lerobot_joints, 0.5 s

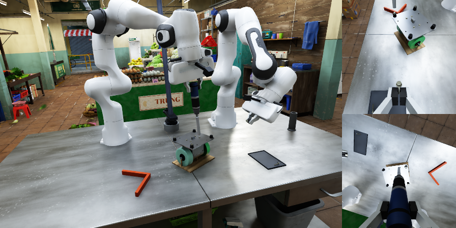R joints 14 -2 21 116 6 62 15, 507 -25 373, 1 11 -99, 31 -95 -10, 31. L joints -33 -1 35 146 61 53 -134, 490 251 190, 0 -69 -73, -100 0 0, 3. Camera 1300 -319 541, -92 23 -31, 25 97 -5
{"right_j1.pos": 14.2, "right_j2.pos": -2.2, "right_j3.pos": 21.0, "right_j4.pos": 115.9, "right_j5.pos": 6.1, "right_j6.pos": 62.3, "right_j7.pos": 14.5, "right_grip.pos": 39, "left_j1.pos": -32.8, "left_j2.pos": -0.6, "left_j3.pos": 34.7, "left_j4.pos": 145.6, "left_j5.pos": 60.5, "left_j6.pos": 52.9, "left_j7.pos": -134.1, "left_grip.pos": 3}

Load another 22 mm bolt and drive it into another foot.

{"right_j1.pos": 16.4, "right_j2.pos": -2.6, "right_j3.pos": 21.3, "right_j4.pos": 120.0, "right_j5.pos": 28.8, "right_j6.pos": 48.4, "right_j7.pos": 2.9, "right_grip.pos": 0, "left_j1.pos": -32.8, "left_j2.pos": -0.6, "left_j3.pos": 34.7, "left_j4.pos": 145.6, "left_j5.pos": 60.6, "left_j6.pos": 52.9, "left_j7.pos": -134.1, "left_grip.pos": 0}
